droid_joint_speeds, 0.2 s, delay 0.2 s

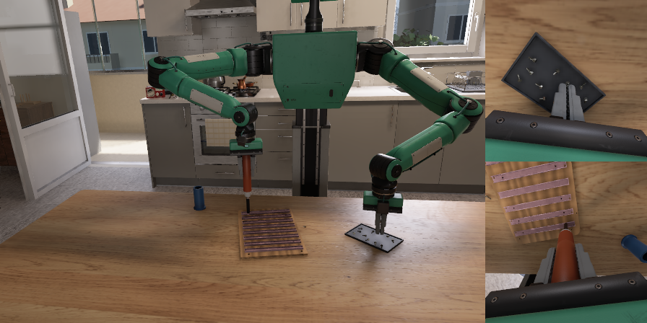R joints 88 51 -113 121 -104 70 61, 459 -229 168, -1 0 -100, 21 -98 0, 29. L joints 56 38 -85 89 -117 74 -134, 570 207 29, 1 0 -100, 14 99 0, 2. Torso joints 731. Base. Camera 1617 -32 606, -93 -17 -32, -17 99 -4

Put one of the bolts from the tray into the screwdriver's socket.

[0.00, 0.00, 0.00, 0.00, 0.00, 0.00, 0.01, 1.00, -0.18, 0.11, 0.34, 0.35, 0.00, -0.09, 1.46, 1.00, 0.000, 0.000, 0.000, 0.00]
